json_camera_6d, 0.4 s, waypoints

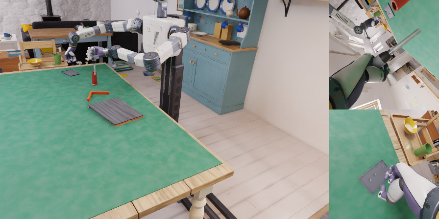R -791 -400 2033, 27 92 28, -89 12 44, 8, tips 17 31 106, 18 64 107, 6 43 74, -10 40 66, -21 39 59. L -544 -360 1611, -85 28 -44, 52 33 -79, 0, tips 35 -63 103, 20 -38 68, 5 -37 68, -9 -32 63, -22 -31 61. Base. Camera 733, 6 -88 -46
{"right": {"position": [-0.791, -0.400, 2.033], "rotation": [-0.371, 0.362, -0.855, -0.890, 0.125, 0.439], "gripper": 0.008, "thumb": [0.017, 0.031, 0.106], "index": [0.018, 0.064, 0.107], "middle": [0.006, 0.043, 0.074], "ring": [-0.010, 0.040, 0.066], "little": [-0.021, 0.039, 0.059]}, "left": {"position": [-0.544, -0.360, 1.611], "rotation": [0.075, 0.902, 0.426, 0.520, 0.330, -0.788], "gripper": 0.000, "thumb": [0.035, -0.063, 0.103], "index": [0.020, -0.038, 0.068], "middle": [0.005, -0.037, 0.068], "ring": [-0.009, -0.032, 0.063], "little": [-0.022, -0.031, 0.061]}, "base": [0.000, 0.000, 0.000]}

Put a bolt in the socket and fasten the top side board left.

{"right": {"position": [-0.789, -0.387, 2.032], "rotation": [-0.627, 0.308, -0.715, -0.759, -0.033, 0.651], "gripper": 0.007, "thumb": [0.017, 0.030, 0.106], "index": [0.018, 0.063, 0.108], "middle": [0.006, 0.043, 0.074], "ring": [-0.010, 0.040, 0.066], "little": [-0.021, 0.039, 0.060]}, "left": {"position": [-0.544, -0.360, 1.611], "rotation": [0.079, 0.899, 0.431, 0.517, 0.332, -0.789], "gripper": 0.000, "thumb": [0.034, -0.066, 0.102], "index": [0.020, -0.047, 0.057], "middle": [0.006, -0.045, 0.057], "ring": [-0.010, -0.041, 0.054], "little": [-0.023, -0.041, 0.049]}, "base": [0.000, 0.000, 0.000]}
